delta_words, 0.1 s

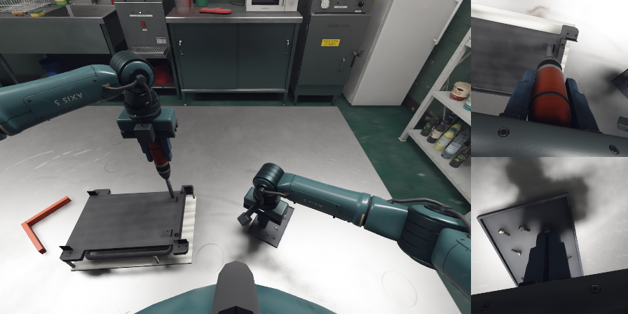R 82 611 351, 2 100 4, -85 0 52, 2. L -186 381 401, 0 100 0, 100 0 2, 34. Base. Head 0 44. Camera 1386, 0 69 72, 100 0 0

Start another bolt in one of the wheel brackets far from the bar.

R down 2 away 1 tipaway 0 open 2 L down 6 near 1 tipaway 0 close 10 B500500500
